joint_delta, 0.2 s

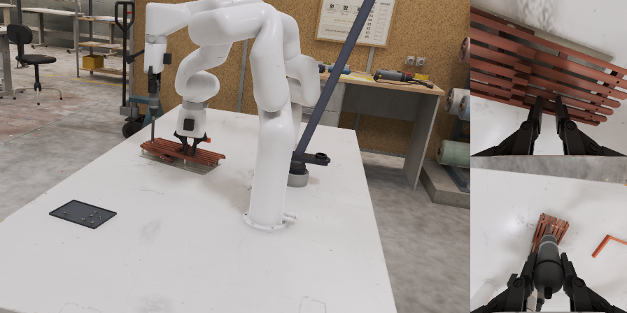R joints 48 20 -21 85 8 76 21, 548 -30 269, -1 1 -100, 9 -100 -1, 35. L joints -7 15 50 133 -20 38 -28, 384 25 73, 1 0 -100, -100 -7 -1, 20. Camera -16 1429 593, 15 -93 -35, -97 -20 10

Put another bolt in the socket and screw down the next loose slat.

R500500500501500499500485 L501507496505495494502501
